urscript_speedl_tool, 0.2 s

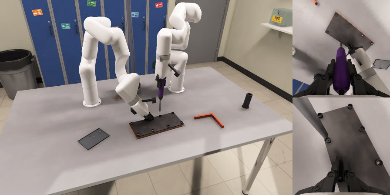R 37 771 995, 62 79 4, 6 0 -100, 10. L 99 551 1029, 0 100 0, -53 0 -85, 30. Camera 816, 1 54 84, 100 -2 0

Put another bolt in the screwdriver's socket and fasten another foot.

speedl(in_tool([0.000, 0.001, 0.004, 0.00, 0.00, 0.00]), a=5) # right
rq_move(226) # right
speedl(in_tool([0.006, -0.035, 0.095, 0.00, 0.00, 0.00]), a=5) # left
rq_move(255) # left
